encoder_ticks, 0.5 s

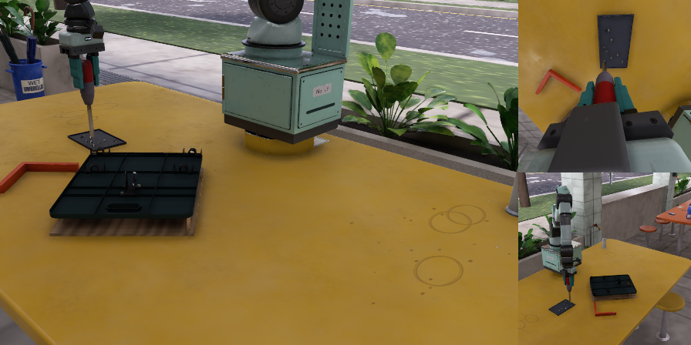R joints 30 39 -10 106 11 36 38, 377 -318 176, 0 0 -100, -99 -10 0, 35. Camera 1030 854 479, -69 -61 -39, -67 74 2
2392,2492,1940,3256,2169,2453,2477,35

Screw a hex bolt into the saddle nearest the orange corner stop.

2398,2522,1947,3260,2177,2420,2469,25
